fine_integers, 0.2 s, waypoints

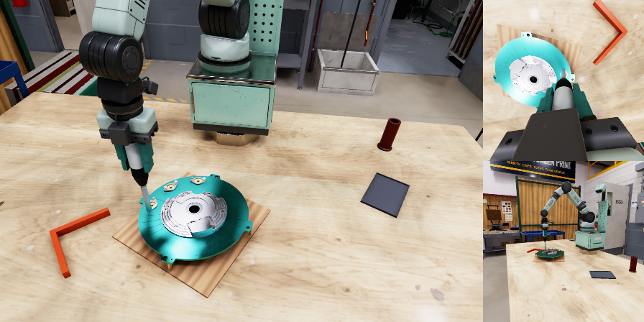R 445 -147 191, -1 0 -100, -2 -100 0, 35. Camera 916 107 600, -78 -6 -62, -11 99 3
44462,-14735,19148,-31388,326,98,3478

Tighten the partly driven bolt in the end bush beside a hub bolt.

44343,-14760,18669,-31402,335,127,0
